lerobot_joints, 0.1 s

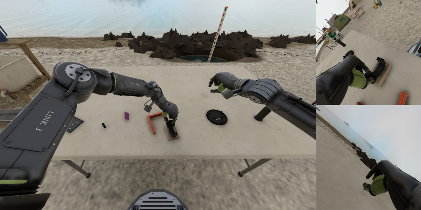R joints 56 69 -50 115 45 -43 40, 562 -273 242, 48 13 -87, 84 22 50, 5, tips 15 33 124, 16 62 125, 6 44 74, -10 41 66, -21 39 59. L joints 100 4 -131 68 -16 44 96, 481 -67 69, -1 -1 -100, 28 96 -2, 1, tips 15 -36 125, 16 -59 126, 6 -44 70, -10 -41 62, -22 -40 56. Torso joints 370. Base. Head 0 45. Camera 104 -2 581, 70 0 -71, 0 -100 0
{"right_j1.pos": 55.7, "right_j2.pos": 68.7, "right_j3.pos": -50.5, "right_j4.pos": 115.4, "right_j5.pos": 44.6, "right_j6.pos": -43.3, "right_j7.pos": 40.4, "right_grip.pos": 5, "right_thumb_x.pos": 15.2, "right_thumb_y.pos": 32.6, "right_thumb_z.pos": 124.1, "right_index_x.pos": 15.5, "right_index_y.pos": 61.8, "right_index_z.pos": 125.1, "right_middle_x.pos": 6.4, "right_middle_y.pos": 43.9, "right_middle_z.pos": 73.8, "right_ring_x.pos": -10.0, "right_ring_y.pos": 40.5, "right_ring_z.pos": 65.8, "right_little_x.pos": -21.2, "right_little_y.pos": 39.0, "right_little_z.pos": 59.5, "left_j1.pos": 100.0, "left_j2.pos": 3.5, "left_j3.pos": -131.3, "left_j4.pos": 67.9, "left_j5.pos": -15.5, "left_j6.pos": 43.7, "left_j7.pos": 96.1, "left_grip.pos": 1, "left_thumb_x.pos": 15.3, "left_thumb_y.pos": -35.5, "left_thumb_z.pos": 124.7, "left_index_x.pos": 16.0, "left_index_y.pos": -58.6, "left_index_z.pos": 125.9, "left_middle_x.pos": 6.3, "left_middle_y.pos": -44.1, "left_middle_z.pos": 69.6, "left_ring_x.pos": -9.6, "left_ring_y.pos": -41.2, "left_ring_z.pos": 62.0, "left_little_x.pos": -21.7, "left_little_y.pos": -40.2, "left_little_z.pos": 55.6, "t1.pos": 369.7, "forward.pos": 0.0, "left.pos": 0.0, "turn_left.pos": 0.0, "pan.pos": 0.0, "tilt.pos": 45.0}

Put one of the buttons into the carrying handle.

{"right_j1.pos": 55.7, "right_j2.pos": 68.7, "right_j3.pos": -50.5, "right_j4.pos": 115.4, "right_j5.pos": 44.6, "right_j6.pos": -43.3, "right_j7.pos": 40.3, "right_grip.pos": 6, "right_thumb_x.pos": 15.3, "right_thumb_y.pos": 32.2, "right_thumb_z.pos": 124.1, "right_index_x.pos": 15.0, "right_index_y.pos": 62.1, "right_index_z.pos": 125.1, "right_middle_x.pos": 6.3, "right_middle_y.pos": 43.9, "right_middle_z.pos": 73.9, "right_ring_x.pos": -9.9, "right_ring_y.pos": 40.4, "right_ring_z.pos": 65.1, "right_little_x.pos": -20.9, "right_little_y.pos": 38.9, "right_little_z.pos": 59.5, "left_j1.pos": 100.1, "left_j2.pos": 3.5, "left_j3.pos": -131.3, "left_j4.pos": 67.9, "left_j5.pos": -15.5, "left_j6.pos": 43.7, "left_j7.pos": 96.1, "left_grip.pos": 4, "left_thumb_x.pos": 15.4, "left_thumb_y.pos": -32.5, "left_thumb_z.pos": 124.7, "left_index_x.pos": 16.0, "left_index_y.pos": -60.6, "left_index_z.pos": 125.9, "left_middle_x.pos": 6.2, "left_middle_y.pos": -44.1, "left_middle_z.pos": 70.1, "left_ring_x.pos": -9.6, "left_ring_y.pos": -41.2, "left_ring_z.pos": 61.9, "left_little_x.pos": -21.5, "left_little_y.pos": -40.2, "left_little_z.pos": 55.5, "t1.pos": 369.7, "forward.pos": 0.1, "left.pos": -0.2, "turn_left.pos": 0.0, "pan.pos": 0.0, "tilt.pos": 45.0}
